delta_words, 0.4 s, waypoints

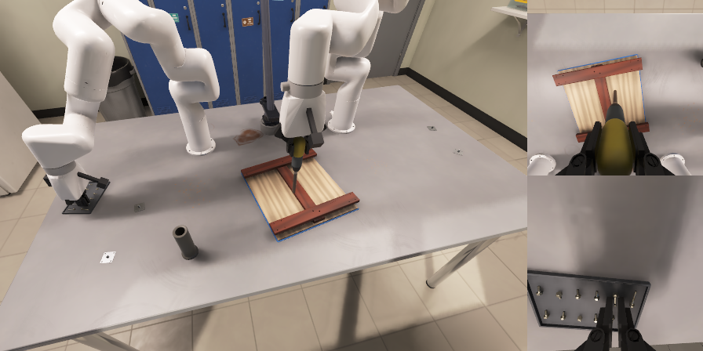R -631 627 521, -14 99 -1, 10 0 -99, 7. L 85 393 501, 0 100 0, -98 0 -21, 34. Camera 658, -1 71 71, 100 2 0

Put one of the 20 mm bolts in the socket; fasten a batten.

R down 3 away 1 close 5 L up 1 close 34
